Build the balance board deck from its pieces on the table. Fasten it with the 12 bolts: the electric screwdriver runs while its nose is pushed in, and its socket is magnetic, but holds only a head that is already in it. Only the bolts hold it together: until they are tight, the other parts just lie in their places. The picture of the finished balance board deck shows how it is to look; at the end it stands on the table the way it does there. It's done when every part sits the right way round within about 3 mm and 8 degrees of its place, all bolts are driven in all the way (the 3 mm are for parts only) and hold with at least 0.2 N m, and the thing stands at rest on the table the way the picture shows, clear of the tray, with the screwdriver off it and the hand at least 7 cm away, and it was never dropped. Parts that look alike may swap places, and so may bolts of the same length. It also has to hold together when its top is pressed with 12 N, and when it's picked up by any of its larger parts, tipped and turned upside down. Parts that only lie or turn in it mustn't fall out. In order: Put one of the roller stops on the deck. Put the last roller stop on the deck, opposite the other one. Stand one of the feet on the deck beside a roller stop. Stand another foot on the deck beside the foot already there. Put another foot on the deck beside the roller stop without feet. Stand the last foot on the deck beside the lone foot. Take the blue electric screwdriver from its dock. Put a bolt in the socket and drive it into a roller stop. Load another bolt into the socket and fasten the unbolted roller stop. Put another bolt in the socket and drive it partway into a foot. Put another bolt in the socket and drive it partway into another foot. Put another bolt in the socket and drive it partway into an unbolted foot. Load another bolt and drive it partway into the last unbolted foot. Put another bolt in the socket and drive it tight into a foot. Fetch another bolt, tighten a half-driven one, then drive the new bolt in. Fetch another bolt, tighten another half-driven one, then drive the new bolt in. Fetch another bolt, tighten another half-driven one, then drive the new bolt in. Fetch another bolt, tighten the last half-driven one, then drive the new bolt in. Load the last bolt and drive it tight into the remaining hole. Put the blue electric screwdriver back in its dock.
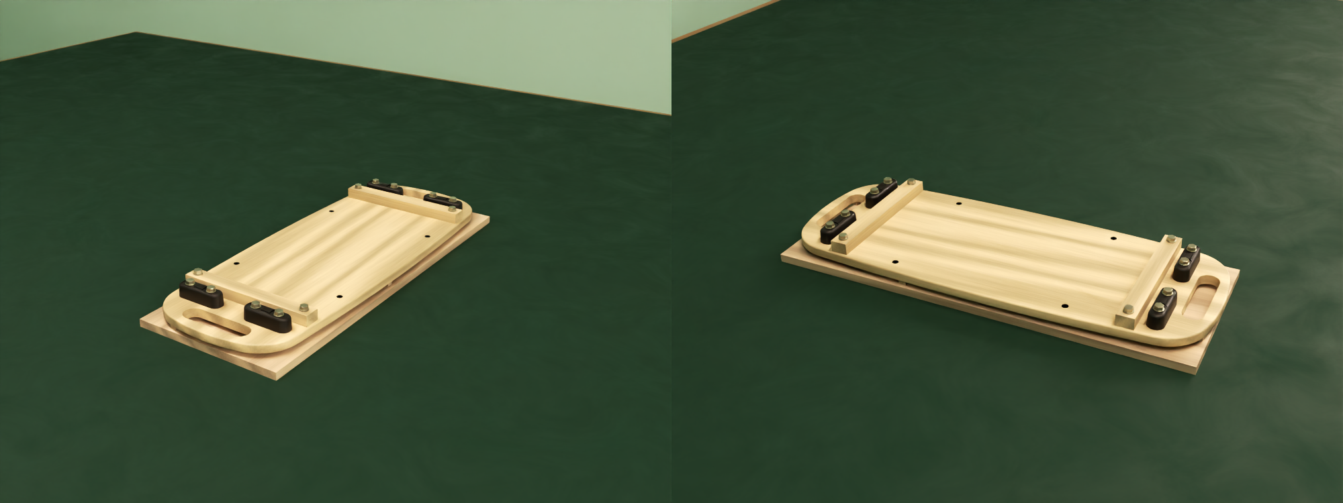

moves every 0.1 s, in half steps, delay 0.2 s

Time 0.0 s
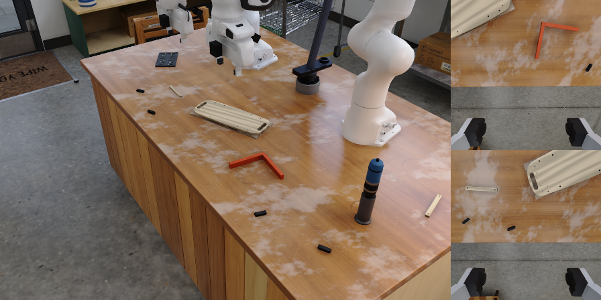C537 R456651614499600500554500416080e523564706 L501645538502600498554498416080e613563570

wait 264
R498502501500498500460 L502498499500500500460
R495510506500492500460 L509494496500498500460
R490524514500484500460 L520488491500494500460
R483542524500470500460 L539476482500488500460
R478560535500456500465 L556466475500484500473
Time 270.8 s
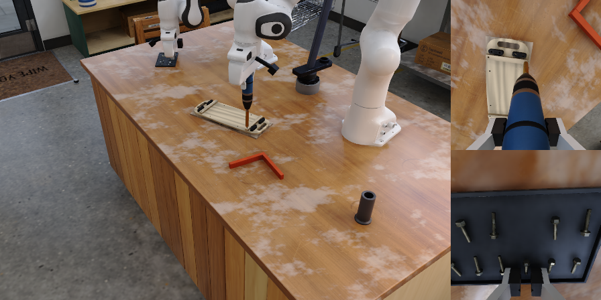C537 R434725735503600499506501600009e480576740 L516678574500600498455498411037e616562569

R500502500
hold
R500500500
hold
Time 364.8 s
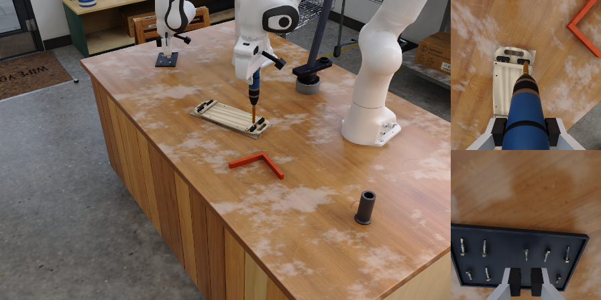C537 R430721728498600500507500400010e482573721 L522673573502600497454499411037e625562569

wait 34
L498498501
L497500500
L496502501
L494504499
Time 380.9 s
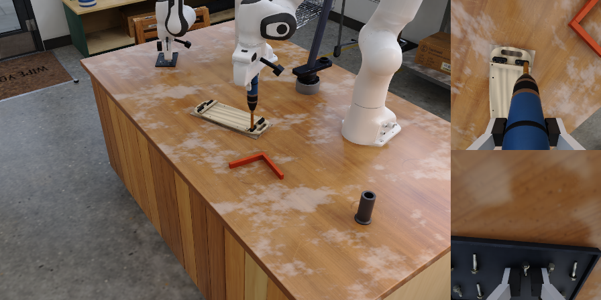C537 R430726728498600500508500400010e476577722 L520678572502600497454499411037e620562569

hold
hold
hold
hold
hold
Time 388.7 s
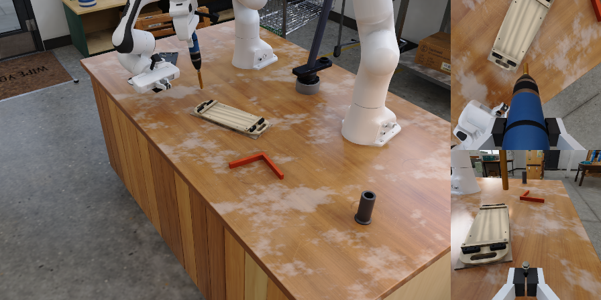C537 R442702615569515430429501430002e462596695 L468650600514599493493494400037e578575580

R511504487 L419492538500438514500
L433506530500446510500
L451516520500458507500
L469522512501474504500
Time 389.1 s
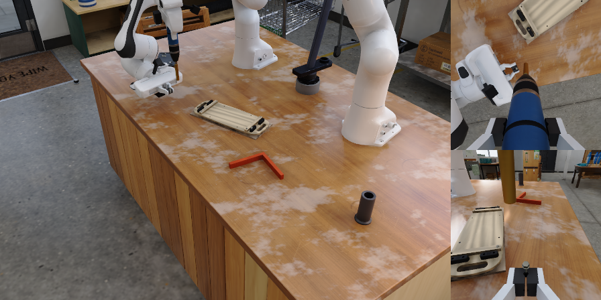C537 R445703611568514428427502431002e461598693 L450647608505600498539496408037e568584583

R500500500 L483520507501488502500
L492516503500496500500
L497510500
hold
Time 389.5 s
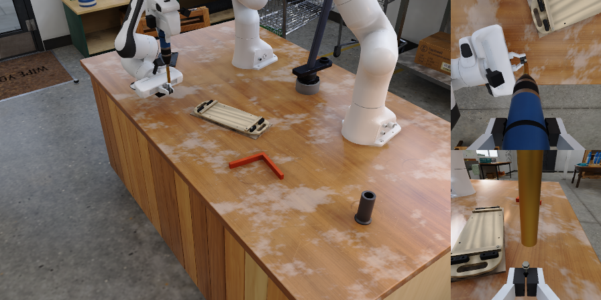C537 R445703611568514428427502431002e461598693 L444652610503600499554498416037e562590586

hold
hold
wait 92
L501502502
L501506502
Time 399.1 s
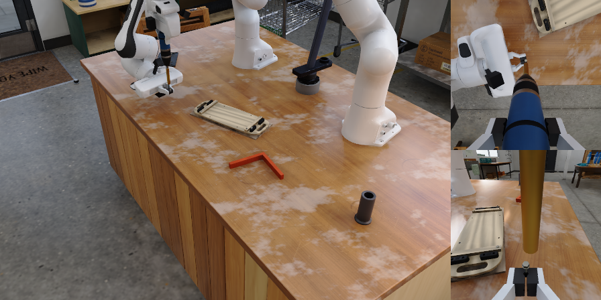C537 R445703611568514428427502431002e461598693 L444653610503600499554498416037e561591586

L502512503
L502516503
L504516502
L502512499
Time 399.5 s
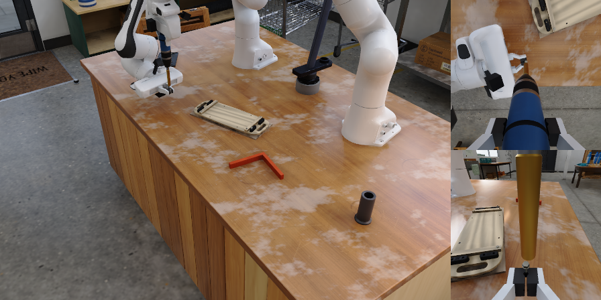C537 R445703610568514428427502431002e461598693 L444655611503600499554498416037e561591586

L500506500
L500506500500504500500
L500506500500522500500
R500498500 L500502500500542500500
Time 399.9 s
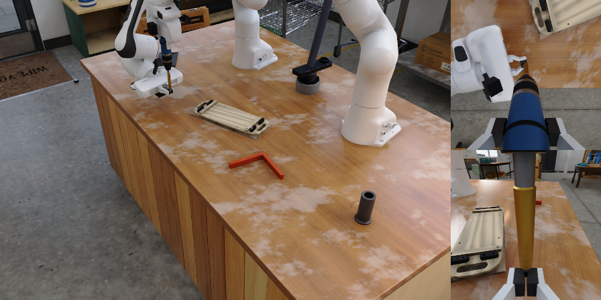C537 R445703610568514428427502431002e461598693 L445658611503600499554498416037e561591586

L500502500500558500500
L501502502500568500500
L502502499500570500500
L502502499500570500500
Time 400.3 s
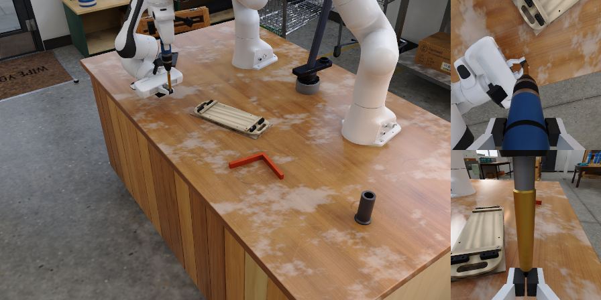C537 R445704611568515428427502431002e461598693 L444658611502600498521498402037e561591585

L502502499500572500500
L500502500500570500500
L500502500498558501500
L500502500498544501500
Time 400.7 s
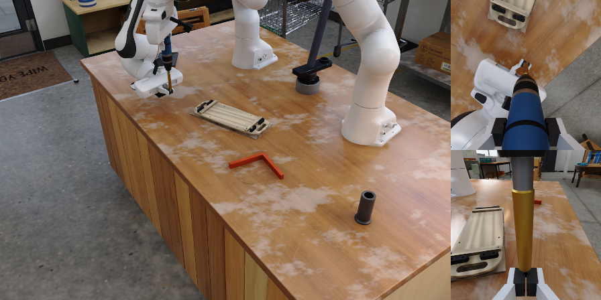C537 R445704610568515428427502431001e462598693 L445658611501600498467498406037e561591583

L499502498500524500500
L499502498500508500500
hold
hold
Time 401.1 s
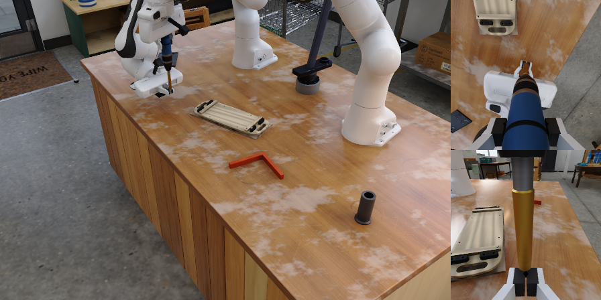C537 R445703611568515428427502431002e461598693 L444658611501600497442498418037e560591582

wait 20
L500500500
L499496498
L499494498
L499492498
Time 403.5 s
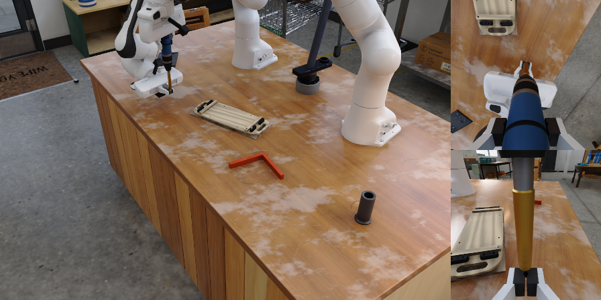C537 R445703610568514428427502431002e461598693 L445658611501600497443498418037e560591582

L498494501
L498498501
L501502502500496500500e501500509
L501504502500490500500
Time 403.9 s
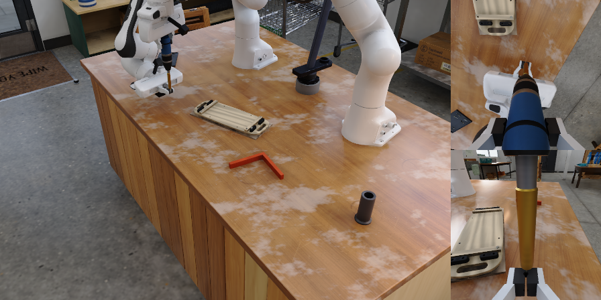C537 R445703610568514428427502431002e462598693 L444657611501600497443498418037e560591582

L501504502500474500500
L500502500500452500500
L500502500500440500500
L501502502500436500500
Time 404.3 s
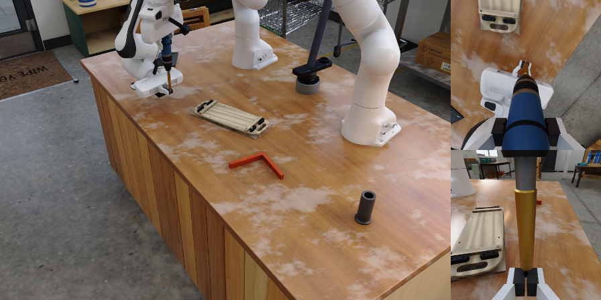C537 R445704611568514428427502431002e461598693 L444658611501600497456498410037e561591583

L501502502500434500500
L500502500500434500500
L500502500502434499500
L498502501500434500500
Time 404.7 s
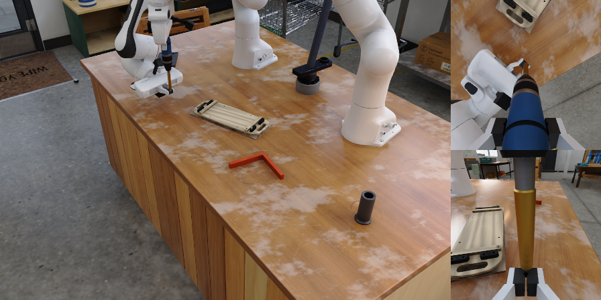C537 R445704611568514428427502431002e461598693 L445658611502600497504497400037e561591585

L498502501500444500500
L500502500500458500500
L500502500501474502500
hold
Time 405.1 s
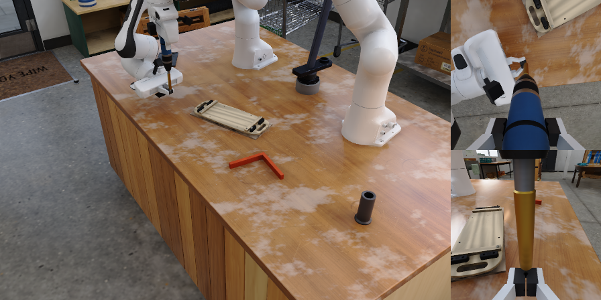C537 R445703611568515428427502431001e461598693 L445658611503600498548497412037e561591586

hold
hold
hold
hold
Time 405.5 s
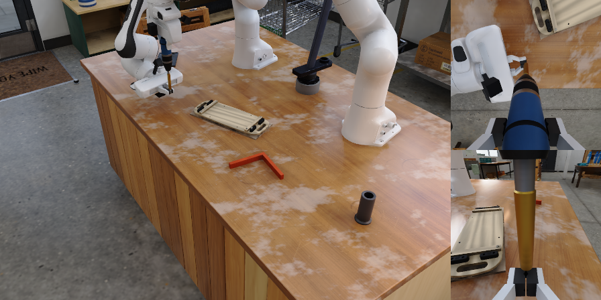C537 R445703611568514428427502431001e461598693 L445658611503600499555497416037e561591587

hold
hold
hold
hold
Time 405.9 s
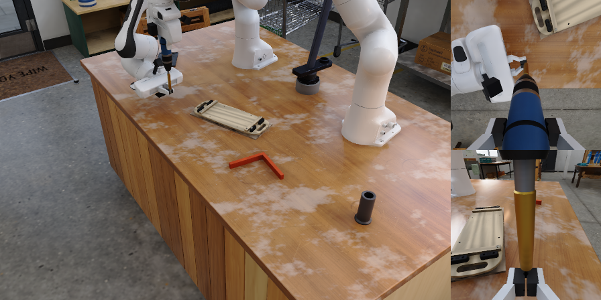C537 R445703611568514428427502431002e461598693 L445658611503600499554497416037e561591587

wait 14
L500500500
L500496500
L500494500
L500492500
hold
L500496500
L500500500500502500500
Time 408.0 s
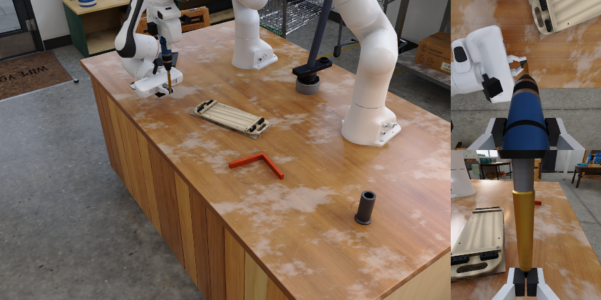C537 R445703610568514428427502431002e462598693 L445658611503600499554498416037e561591587

L502502499500510500500
L500502497500524500500
L499502498500542500500
L499500498500558500500
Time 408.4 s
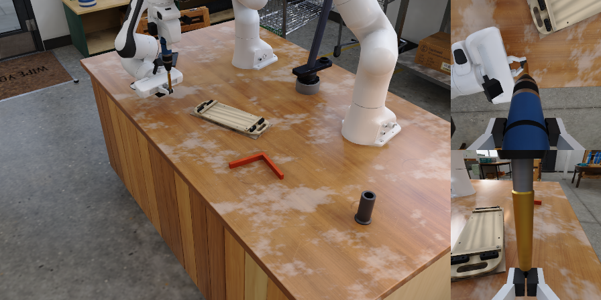C537 R445703611568514428427502431002e462598693 L445658611502600499549498413037e562590586

L500500500500564500500
L501502502500566500500
L501502502500566500500
L500500500500566500500
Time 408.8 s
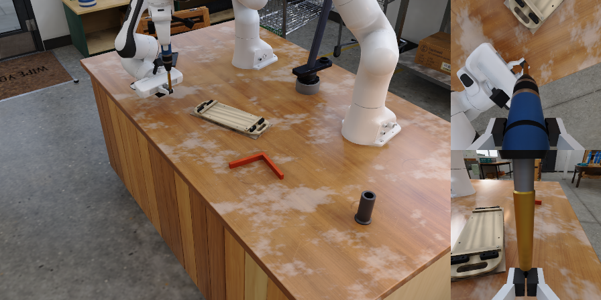C537 R445703611568514428427502431002e462598693 L445658611502600498507498400037e561591585

L500500500500566500500
L500500500500558500500
L500500500500544500500
L500500500500528500500
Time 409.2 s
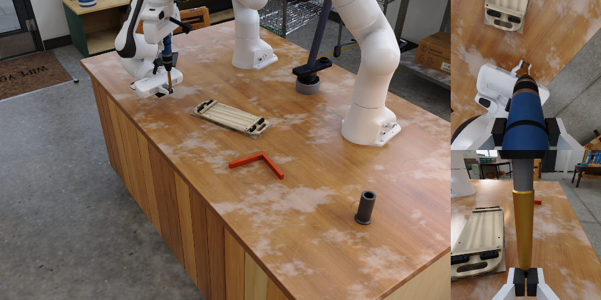C537 R445703611568514428427502431002e462598693 L445658611502600497458498409037e560591583

L500500500501512502500
hold
hold
L498500501500500500500
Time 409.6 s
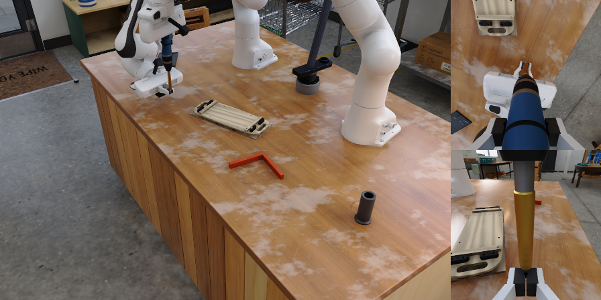C537 R445703611568514428427502431001e462598693 L445658611501600496443498418037e560591582

hold
hold
hold
hold
hold
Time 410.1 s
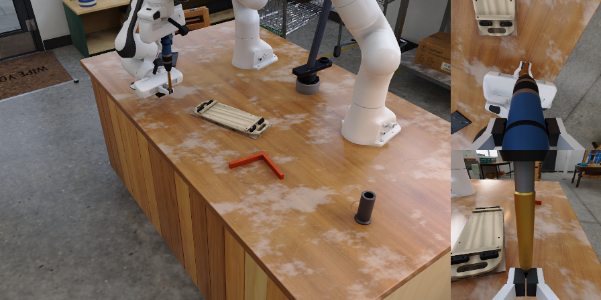C537 R445703611568514428427502431001e462598693 L445658611501600496443498418037e560591583

hold
hold
hold
hold
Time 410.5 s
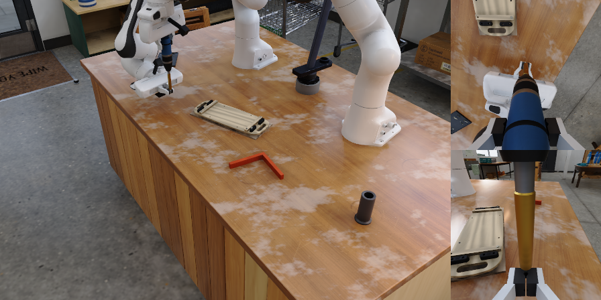C537 R445703611568514428427502431001e461598693 L445658611501600496443498418037e560591583

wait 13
L500498500
L501494502
L500490503500494500500
L498484501500484500500
L499484498500466500500
L499486498500448500500
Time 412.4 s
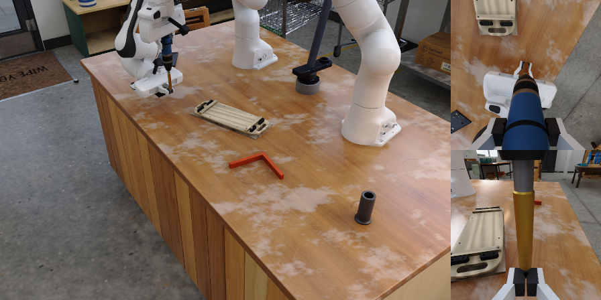C537 R445703610568514428427502431002e462598693 L445658612501600496444498417037e560591583

L500490500500438500500
L499490498500436500500
R500502500 L498490497500438500500
L499490498500438500500
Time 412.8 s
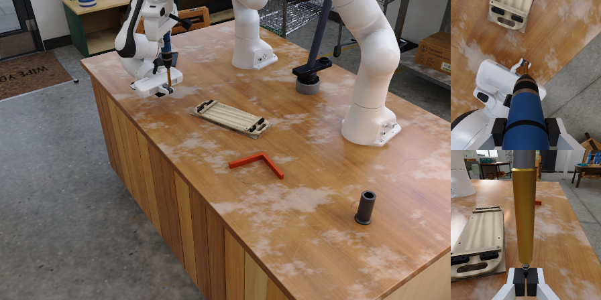C537 R445703610568514428427502431002e462598693 L444655611502600497477498403037e561591584

L500490500500436500500
L499488498500436500500
L499490498500448500500
L500494500500462500500
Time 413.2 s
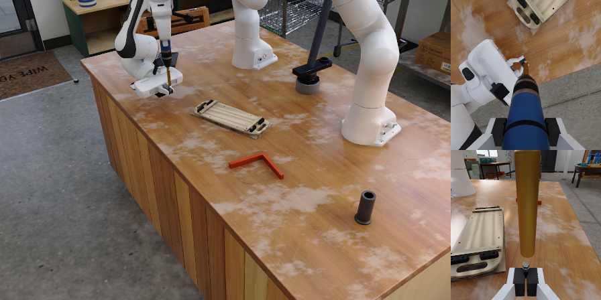C537 R445703611568514428427502431002e461598693 L444654611503600498526498403037e561591585

L500496500500478500500
hold
hold
L500498500500500500500
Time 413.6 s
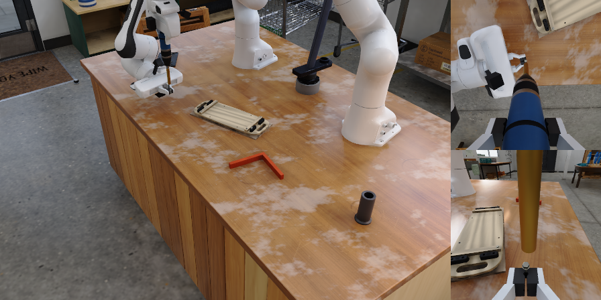C537 R445703610568514428427502431002e461598693 L444653610503600499554498416037e561590586

L500498500
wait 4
L500498500500498500500
hold
hold
hold
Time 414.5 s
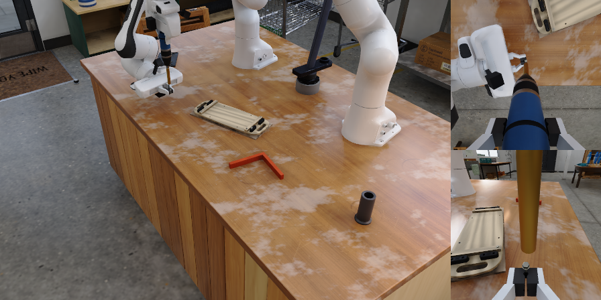C537 R445703610568514428427502431002e461598693 L444653610503600499555498416037e561590586

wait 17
L500500500
L500504500
L501510502
L501516502
L502518503
L503516500
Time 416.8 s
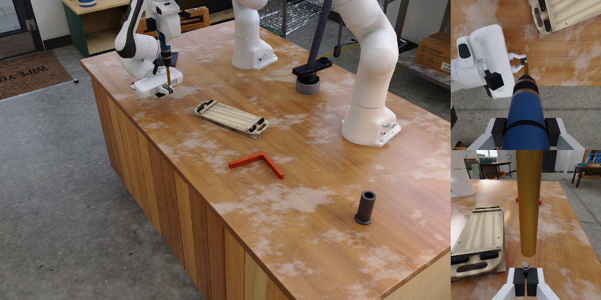C537 R445703611568514428427502431002e461598693 L444654610503600499555498416037e561591586

R500498500 L502510499e503500508
L502506499
L500504500500512500500
L500504500500532500500
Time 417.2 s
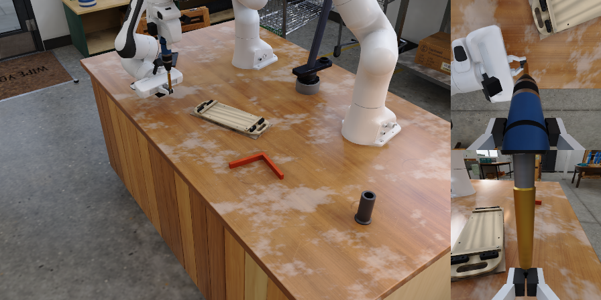C537 R445703611568514428427502431002e461598693 L445658611503600499555498416037e561591586

L500504500500550500500
L500502500500562500500
L500502500500570500500
L500502500500572500500
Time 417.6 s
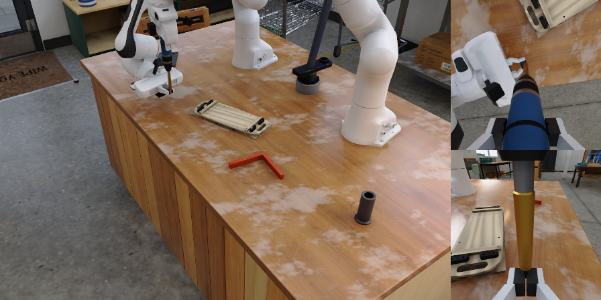C537 R445704611568515428427502431001e461598693 L445658611503600499535498406037e561591586

L500502500500574500500
L500502500500572500500
L500502500500566500500
L500500500500552500500
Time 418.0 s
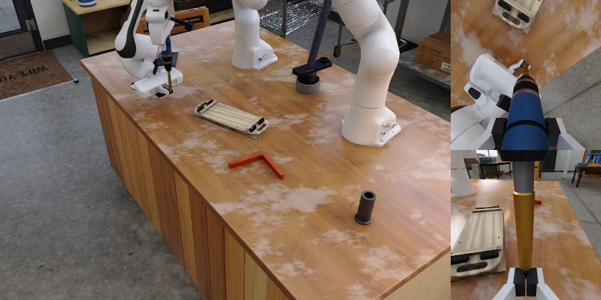C537 R445704611568515428427502431001e461598693 L445658611502600497480498402037e560591584

L500502500501532502500
L500500500501514502500
L498498501
hold
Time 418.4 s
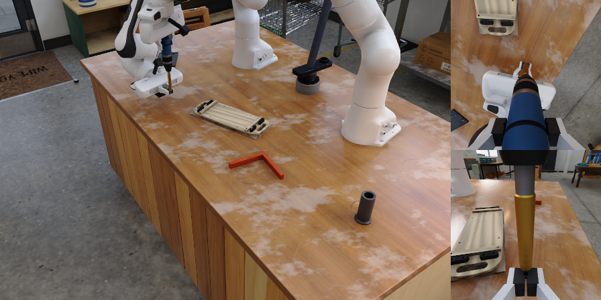C537 R445703610568514428427502431002e462598693 L445659611501600496444498417037e560591583

hold
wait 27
R500500500500500500514
R500500500500500500512
hold
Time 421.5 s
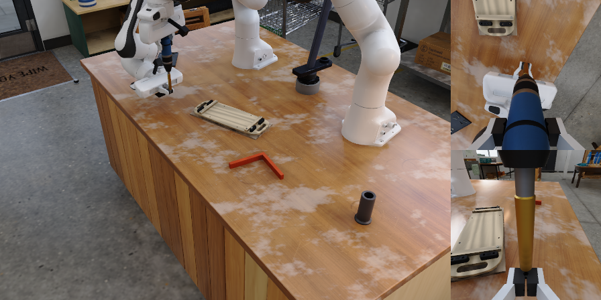C537 R445703611568514428427502431002e461598693 L444659611501600496443498418037e560591583

hold
hold
hold
R500500503 L500496500
R493500507 L500492500
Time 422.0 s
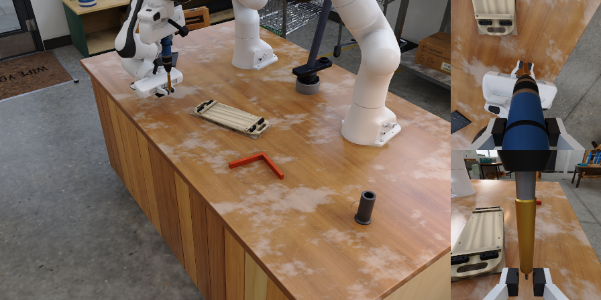C537 R445703611568514428427502431014e461598693 L444659611501600497443498418037e560591583

R487500516501500502496 L503486500
R480502531506496505500 L510482497
R479504547510492510500 L524482493500498500500
R476508566519486521507 L547486486
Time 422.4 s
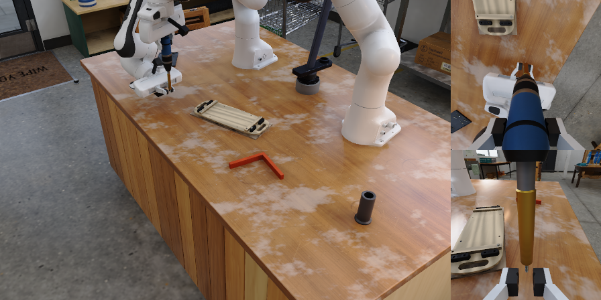C537 R443703612568515428427502431014e461598694 L445658611501600497443498418037e561591583

R479510584528482529500 L566490483499496498500
R482506596532476538500 L586500476
R485510604535470546500 L600510471502496499500
R486510601533462550500 L606512469502496499500
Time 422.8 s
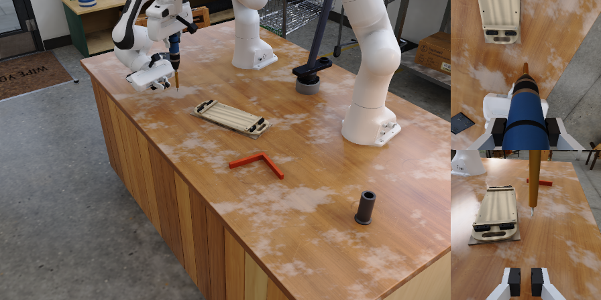C537 R439705626571533438434501425010e465592696 L454655609501600496444497417037e569582581

R485512599530456550500 L604508470499496498500
R486510601524450547500 L600510471499496498500
R487508602518444543500 L600512471500494497500
R489508601513438542500 L598514472500494497500
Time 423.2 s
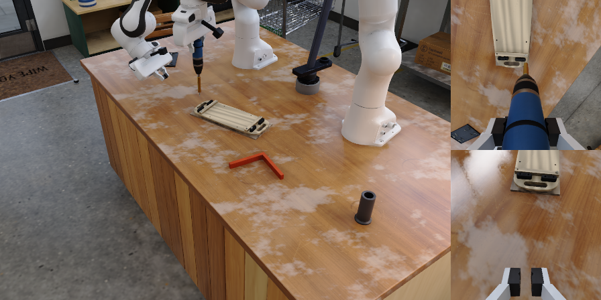C537 R435707648565568467455500411010e475582697 L476658603501600497447498416037e587570577

R488508597507436541500 L596512473499496498500
R489508591502434538500 L599510474499496498500
R489506584498432536500 L602508474499496498500
R489506574495430528500 L602510474499496498500
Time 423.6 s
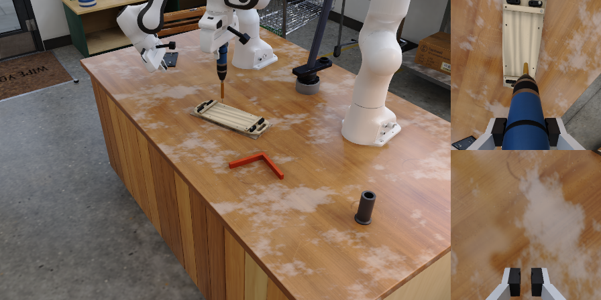C537 R433709669547588498497500400010e483575701 L497661597501600497450498414037e605564575

R490506569493428522500 L600512475500496497500
R492506565493428517500 L588516479500496497500
R492504565492428513500 L573520482499496498500e563506485
R494504563491428511500 L552522487
